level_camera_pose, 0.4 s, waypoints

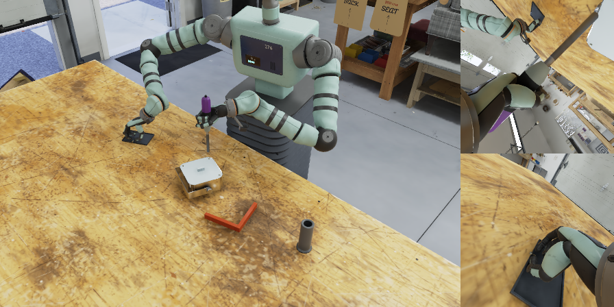R -404 1018 1406, -10 96 -26, -96 -3 27, 5, tips 14 27 90, 15 52 91, 5 36 62. L -112 787 1182, -60 8 -80, 79 -7 -60, 0, tips 30 -55 86, 17 -30 60, 4 -29 59. Base. Camera 1026, 0 61 79, 100 0 0
R399755602490596474404497527005t500500500i500500500m500500500 L472697545440508420579493440000t500500500i500500500m500500500 B500500500

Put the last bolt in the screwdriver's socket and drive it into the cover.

R399755602489596474404496527004 Lt499493495i501491483m501490489
